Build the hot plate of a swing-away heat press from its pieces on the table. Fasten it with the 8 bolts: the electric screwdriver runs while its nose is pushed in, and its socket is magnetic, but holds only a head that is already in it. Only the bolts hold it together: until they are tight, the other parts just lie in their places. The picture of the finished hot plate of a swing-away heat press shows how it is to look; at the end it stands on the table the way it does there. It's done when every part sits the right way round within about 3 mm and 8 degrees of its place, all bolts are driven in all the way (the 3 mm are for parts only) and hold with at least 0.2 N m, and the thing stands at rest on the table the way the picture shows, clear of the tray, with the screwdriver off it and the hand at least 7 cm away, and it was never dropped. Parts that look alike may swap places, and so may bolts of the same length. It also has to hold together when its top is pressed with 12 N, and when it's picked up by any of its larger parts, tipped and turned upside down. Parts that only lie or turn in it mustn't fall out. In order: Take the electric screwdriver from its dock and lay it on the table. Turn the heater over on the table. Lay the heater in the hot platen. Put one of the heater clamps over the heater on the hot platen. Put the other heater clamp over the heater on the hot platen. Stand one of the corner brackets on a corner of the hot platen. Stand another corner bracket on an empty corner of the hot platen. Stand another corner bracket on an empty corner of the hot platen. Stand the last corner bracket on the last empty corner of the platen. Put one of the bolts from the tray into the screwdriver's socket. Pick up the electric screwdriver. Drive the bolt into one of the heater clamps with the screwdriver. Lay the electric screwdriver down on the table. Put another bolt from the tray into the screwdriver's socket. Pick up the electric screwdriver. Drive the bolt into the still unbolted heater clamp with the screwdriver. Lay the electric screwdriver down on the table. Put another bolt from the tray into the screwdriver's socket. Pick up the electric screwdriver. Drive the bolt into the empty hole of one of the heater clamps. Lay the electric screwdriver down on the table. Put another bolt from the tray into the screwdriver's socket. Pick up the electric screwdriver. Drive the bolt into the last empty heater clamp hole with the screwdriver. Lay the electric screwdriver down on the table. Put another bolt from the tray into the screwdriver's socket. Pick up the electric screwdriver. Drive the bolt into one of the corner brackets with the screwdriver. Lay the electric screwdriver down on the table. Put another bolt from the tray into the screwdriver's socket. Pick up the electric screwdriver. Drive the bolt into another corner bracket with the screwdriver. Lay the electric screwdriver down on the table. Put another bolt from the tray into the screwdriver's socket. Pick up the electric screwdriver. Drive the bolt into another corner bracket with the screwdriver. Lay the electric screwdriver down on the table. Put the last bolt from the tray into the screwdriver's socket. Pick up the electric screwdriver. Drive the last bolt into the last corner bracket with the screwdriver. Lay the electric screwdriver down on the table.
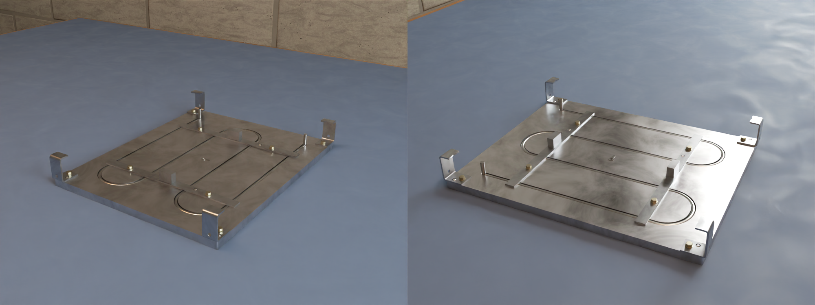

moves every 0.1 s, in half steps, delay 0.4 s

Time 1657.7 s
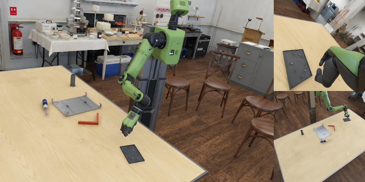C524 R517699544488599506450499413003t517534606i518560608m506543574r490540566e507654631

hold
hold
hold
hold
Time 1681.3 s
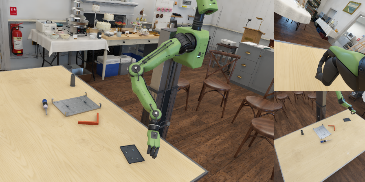C524 R553706505495599484495484401000t518540606i520552608m506544565r490542557e519622586

R530466434510534504500
R528458434512534502500
R526454442512530500500
R522456457511522498500
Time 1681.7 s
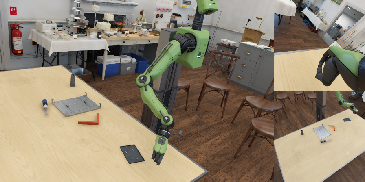C524 R559705493489598486469484406000t518540606i520552608m506544565r490542557e535635582

R512468476506514499500
hold
R498496500
hold
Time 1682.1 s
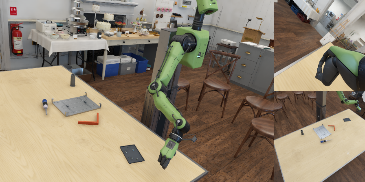C524 R565697480487599498448491415000t518540606i520552607m506544565r490542557e554636569

hold
hold
hold
B498500500
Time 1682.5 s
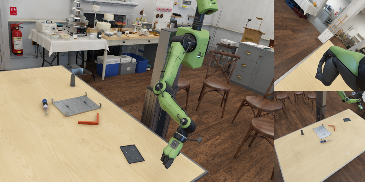C524 R567693477488599501443494418000t518540606i520552607m506544565r490542557e559634565

B493500500
B486500500
R498498502500500500500 B479500499
R495498503 B473500498
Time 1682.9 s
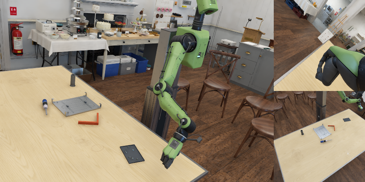C524 R567693477488599501443494418000t518540606i520552607m506544565r490542557e559634565

R493498503 B467500497
B461500496
R496500501 B455500497
R497498504 B450500497
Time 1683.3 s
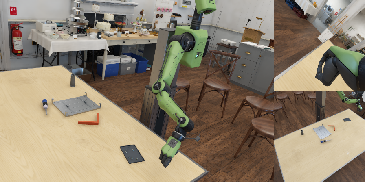C524 R564693480487599501443494418000t518540606i520552607m506544565r490542557e556634568

R499498504 B445500498
R502498502 B441501498
B437501499
R502498500 B433500500
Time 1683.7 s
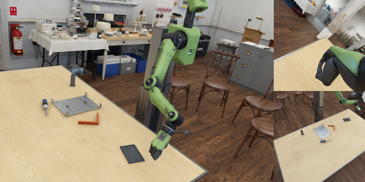C524 R552694492487599501443494418000t518540606i520552607m506544565r490542557e544634580

R506498499 B430500501
R504498501 B428500499
R498500502 B426501498
B424500499
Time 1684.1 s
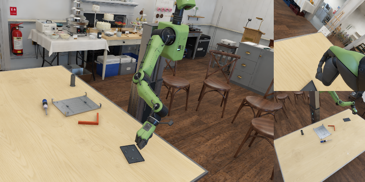C524 R534693510487599501442494419000t518540606i520552607m506544565r490542557e527634597

B423500500
R504498501 B423500500
B424500499
B425500500
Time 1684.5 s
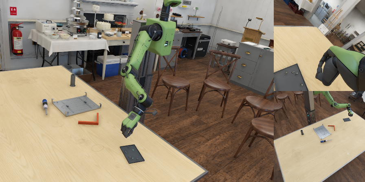C524 R514693531487599501442494419000t518540606i520552607m506544565r490542557e506634619

B426500499
R498500500 B428500499
B430500499
R500500500 B433500499
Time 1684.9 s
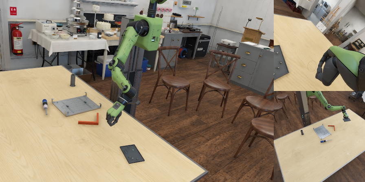C524 R491693555488599501442494419000t518540606i520552607m506544565r490542557e484634642

B437500499
B441500500
B446500500
R502500498 B450500499
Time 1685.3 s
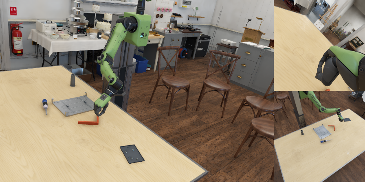C524 R470693577487599501442494419000t518540606i520552607m506544565r490542557e463634664

B455500499
B461500500
R502500500 B468500500
B473500500
